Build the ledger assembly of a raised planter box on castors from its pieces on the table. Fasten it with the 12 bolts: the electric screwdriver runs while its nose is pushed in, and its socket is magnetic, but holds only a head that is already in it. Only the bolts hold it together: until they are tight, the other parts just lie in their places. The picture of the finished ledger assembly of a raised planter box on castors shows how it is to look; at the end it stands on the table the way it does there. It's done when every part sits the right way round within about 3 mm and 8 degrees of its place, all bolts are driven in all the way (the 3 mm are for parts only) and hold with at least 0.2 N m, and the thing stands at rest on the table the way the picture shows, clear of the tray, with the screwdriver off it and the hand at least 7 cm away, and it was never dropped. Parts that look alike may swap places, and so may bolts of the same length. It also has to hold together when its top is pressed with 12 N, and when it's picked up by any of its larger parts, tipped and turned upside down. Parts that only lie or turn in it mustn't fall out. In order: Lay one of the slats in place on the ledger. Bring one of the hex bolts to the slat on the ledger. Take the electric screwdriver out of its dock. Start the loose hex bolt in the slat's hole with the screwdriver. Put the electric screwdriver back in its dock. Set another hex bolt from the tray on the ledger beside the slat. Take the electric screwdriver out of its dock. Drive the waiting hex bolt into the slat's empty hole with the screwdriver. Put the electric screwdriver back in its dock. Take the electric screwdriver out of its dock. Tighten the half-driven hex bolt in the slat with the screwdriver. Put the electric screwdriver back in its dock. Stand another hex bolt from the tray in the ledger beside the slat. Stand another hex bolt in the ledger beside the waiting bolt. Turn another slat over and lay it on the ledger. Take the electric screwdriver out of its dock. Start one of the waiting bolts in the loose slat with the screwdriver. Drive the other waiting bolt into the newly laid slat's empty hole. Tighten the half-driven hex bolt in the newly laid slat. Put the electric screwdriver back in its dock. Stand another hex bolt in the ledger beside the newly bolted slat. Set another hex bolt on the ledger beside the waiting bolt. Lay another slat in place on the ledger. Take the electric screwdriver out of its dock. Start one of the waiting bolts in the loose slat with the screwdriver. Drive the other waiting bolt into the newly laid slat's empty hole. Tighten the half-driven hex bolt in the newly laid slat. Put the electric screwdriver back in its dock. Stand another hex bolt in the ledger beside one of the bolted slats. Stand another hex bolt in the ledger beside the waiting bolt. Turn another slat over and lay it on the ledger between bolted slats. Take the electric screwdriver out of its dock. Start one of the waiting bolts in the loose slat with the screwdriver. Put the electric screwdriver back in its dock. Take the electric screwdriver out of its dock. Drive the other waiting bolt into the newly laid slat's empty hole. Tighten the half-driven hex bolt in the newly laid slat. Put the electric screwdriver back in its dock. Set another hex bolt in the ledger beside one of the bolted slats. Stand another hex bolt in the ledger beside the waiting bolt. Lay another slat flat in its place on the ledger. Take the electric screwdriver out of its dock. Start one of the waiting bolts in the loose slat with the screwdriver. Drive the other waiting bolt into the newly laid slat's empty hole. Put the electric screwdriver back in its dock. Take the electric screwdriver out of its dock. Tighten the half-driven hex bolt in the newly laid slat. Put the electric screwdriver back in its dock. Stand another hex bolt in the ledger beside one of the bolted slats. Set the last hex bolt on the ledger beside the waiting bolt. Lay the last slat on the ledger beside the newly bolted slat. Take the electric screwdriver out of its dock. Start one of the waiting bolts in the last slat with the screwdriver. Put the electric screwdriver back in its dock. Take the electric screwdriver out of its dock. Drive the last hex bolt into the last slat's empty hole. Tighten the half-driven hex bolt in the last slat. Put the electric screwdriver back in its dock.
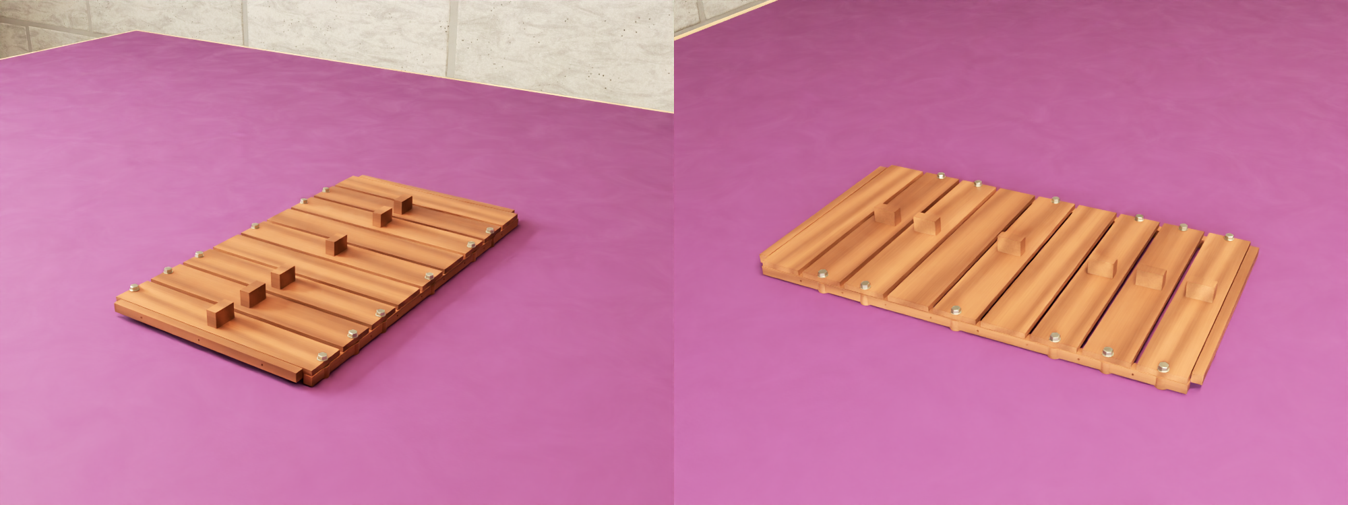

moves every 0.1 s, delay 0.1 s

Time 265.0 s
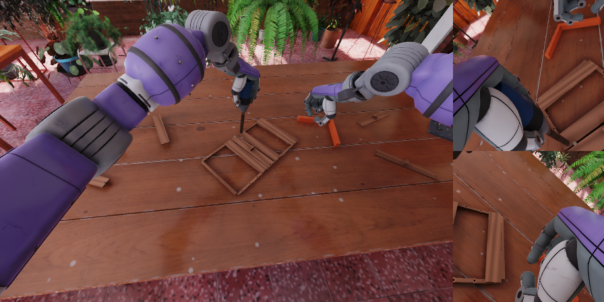C550 R567582357500600500471500596005t517533607i518561608m507544574r490540566e618525274 L517574369498600501420499440028t516474624i521430625m504431624r488433622e452543300 E495550

L500499500500500499500
hold
hold
hold
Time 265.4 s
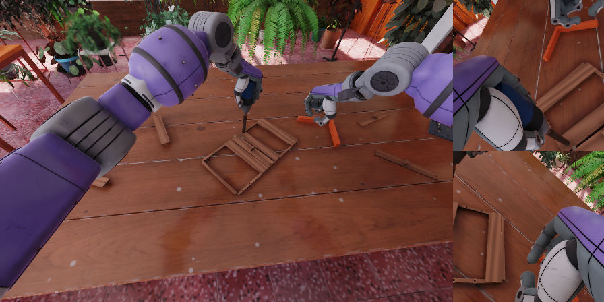C550 R567582357500600500470500596005t517533607i518561608m507544574r490540566e618525274 L518575369499600502419500441028t516474624i521430625m504431624r488433622e453543300 E495550

hold
L499500499
L499501499
L499503498
L500503498
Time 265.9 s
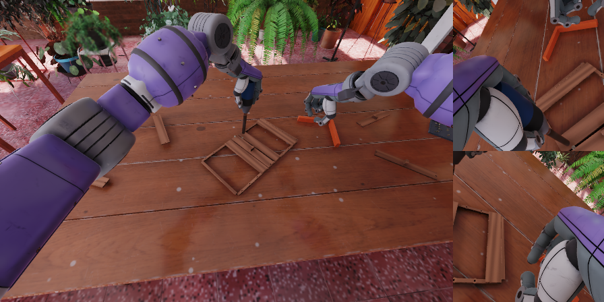C550 R567582357500600500470500596005t517533607i518561608m507544574r490540566e618525274 L518575369499600502419500441028t516474624i521430625m504431624r488433622e453543299 E495550

L500504498t503472490
L500503498
L499503498
L499503499
